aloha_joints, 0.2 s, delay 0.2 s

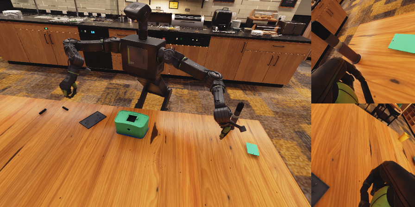R joints 90 56 -90 115 56 -73 66, 509 -218 162, 0 0 -100, 100 -3 0, 0, tips 15 43 106, 19 51 108, 6 44 69, -10 41 61, -22 40 55. L joints 30 77 -32 68 56 -114 138, 278 680 75, -1 1 -100, 92 -38 -2, 30, tips 15 -15 124, 15 -76 125, 6 -45 63, -10 -43 56, -22 -42 51. Torso joints 363. Base. Camera 1037 582 748, -73 -33 -59, -44 90 5
[0.521, 1.349, -0.552, 1.181, 0.972, -1.991, 2.414, 0.32, 0.015, -0.015, 0.124, 0.015, -0.076, 0.125, 0.006, -0.045, 0.063, -0.010, -0.043, 0.056, -0.022, -0.042, 0.051, 1.565, 0.975, -1.574, 2.000, 0.983, -1.268, 1.154, 0.00, 0.015, 0.043, 0.106, 0.019, 0.051, 0.108, 0.006, 0.044, 0.069, -0.010, 0.041, 0.061, -0.022, 0.040, 0.055, 0.363, 0.000, 0.000, 0.000]

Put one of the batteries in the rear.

[0.581, 1.470, -0.664, 1.546, 1.075, -2.018, 2.442, 0.16, 0.015, -0.025, 0.123, 0.016, -0.065, 0.123, 0.006, -0.045, 0.063, -0.010, -0.043, 0.056, -0.021, -0.042, 0.051, 1.559, 0.972, -1.577, 1.999, 0.975, -1.264, 1.158, 0.00, 0.018, 0.050, 0.102, 0.020, 0.045, 0.104, 0.006, 0.044, 0.068, -0.010, 0.041, 0.061, -0.021, 0.040, 0.055, 0.366, 0.000, 0.000, 0.000]
